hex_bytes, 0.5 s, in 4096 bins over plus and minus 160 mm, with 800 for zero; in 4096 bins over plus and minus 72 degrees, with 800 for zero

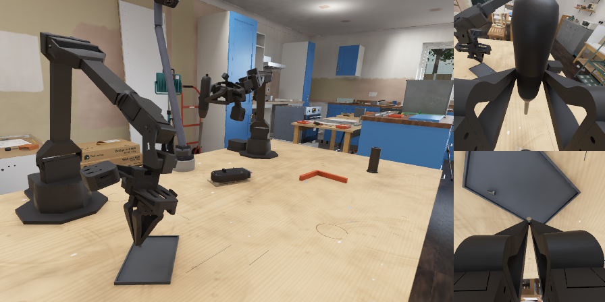R -155 278 436, -19 97 -14, 68 2 -73, 2. L -66 35 831, -77 30 -56, -61 -11 78, 32. Camera 337, 1 23 97, 100 -4 0

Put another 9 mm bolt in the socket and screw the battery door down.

9E053E6A17ED74141BFFF800800800800800800ACC
